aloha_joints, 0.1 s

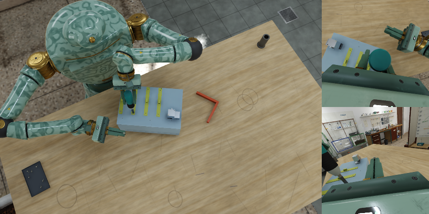R joints 117 50 -115 128 134 30 119, 551 -35 227, 58 82 -3, 82 -58 -1, 2. L joints 126 30 -70 128 126 -116 115, 451 51 296, 52 -22 -82, -39 -92 0, 33. Torso joints 177. Base. Camera 864 8 1384, -29 13 -95, 43 90 0
[2.193, 0.522, -1.223, 2.235, 2.206, -2.026, 2.007, 0.30, 2.044, 0.880, -2.001, 2.232, 2.345, 0.531, 2.082, 0.02, 0.177, 0.000, 0.000, 0.000]

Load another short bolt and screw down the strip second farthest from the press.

[2.212, 0.524, -1.237, 2.244, 2.204, -2.022, 2.052, 0.01, 2.045, 0.881, -2.001, 2.233, 2.345, 0.532, 2.082, 0.00, 0.177, 0.000, 0.000, 0.000]
